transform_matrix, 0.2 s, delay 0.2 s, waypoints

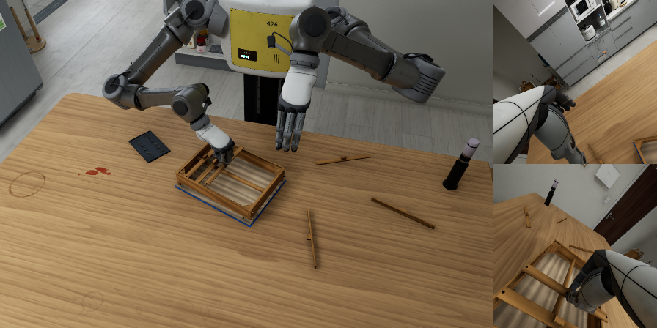R 478 -32 864, 4 8 -100, 36 93 8, 0, tips 17 41 134, 18 58 135, 7 49 68, -11 47 60. L 618 183 1179, 0 0 -100, -100 0 0, 104, tips 9 10 133, 25 -112 135, 7 -113 135, -11 -113 131. Base. Camera 1333 275 1816, -66 -18 -73, -26 97 -1
right matrix: -0.934 0.355 0.036 0.478 0.357 0.931 0.077 -0.032 -0.006 0.085 -0.996 0.864; gripper: 0.000; thumb: 0.017 0.041 0.134; index: 0.018 0.058 0.135; middle: 0.007 0.049 0.068; ring: -0.011 0.047 0.060
left matrix: -0.001 -1.000 -0.002 0.618 -1.000 0.001 0.000 0.183 0.000 0.002 -1.000 1.179; gripper: 0.104; thumb: 0.009 0.010 0.133; index: 0.025 -0.112 0.135; middle: 0.007 -0.113 0.135; ring: -0.011 -0.113 0.131
base: 0.000 0.000 0.000

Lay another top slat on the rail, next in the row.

right matrix: -0.934 0.353 0.065 0.476 0.356 0.932 0.059 -0.031 -0.040 0.078 -0.996 0.851; gripper: 0.001; thumb: 0.017 0.068 0.121; index: 0.024 0.029 0.120
left matrix: -0.001 -1.000 -0.002 0.619 -1.000 0.001 0.001 0.182 -0.001 0.002 -1.000 1.179
